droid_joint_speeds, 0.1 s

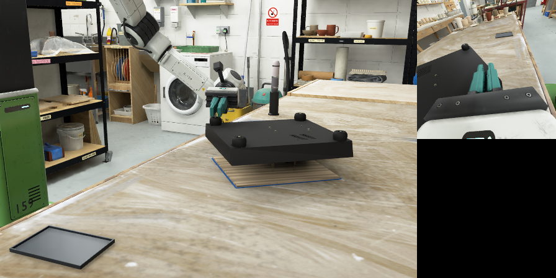R joints -111 53 121 64 -135 -89 -50, 570 202 141, 27 -93 -23, -96 -28 0, 10. Torso joints 567. Base. Camera 1117 -863 375, -46 85 -26, 88 47 0

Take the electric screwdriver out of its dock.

[-0.07, 0.12, -0.07, 0.23, 0.04, 0.01, -0.10, 0.49, 0.000, 0.000, 0.000, 0.00]
